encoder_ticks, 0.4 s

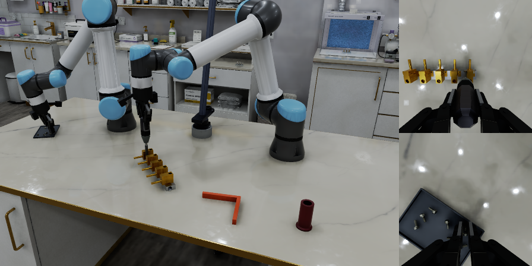R joints -67 3 138 131 99 139, 275 -679 32, -22 10 -97, 41 91 0, 9. L joints 47 17 95 112 90 4, 365 -102 180, 0 0 -100, -68 -74 0, 34. Camera 1453 545 674, -86 -33 -39, -36 93 1
1290,2080,3621,3534,3179,3626,9,2582,2246,3128,3326,3073,2098,34

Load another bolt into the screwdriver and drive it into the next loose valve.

1289,2086,3623,3543,3179,3625,10,2581,2247,3133,3332,3071,2096,0
